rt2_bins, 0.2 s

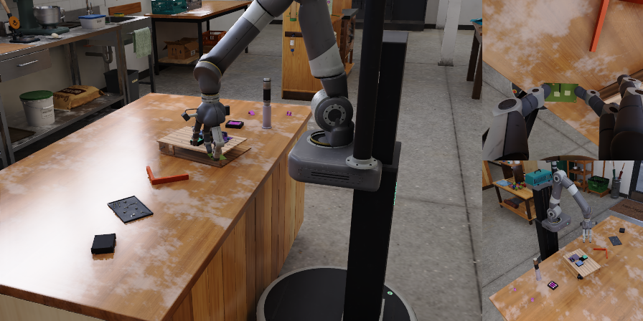R 445 71 127, 0 0 -100, 68 -73 0, 44, tips 0 -35 176, 30 105 171, 0 33 178, -30 105 171. Base. Camera -170 1495 751, 31 -87 -39, -94 -33 -2

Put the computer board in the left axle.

0 132 116 128 128 128 98 206 128 128 128 128 128 128 128 128 128 128 128 128 128 128 128
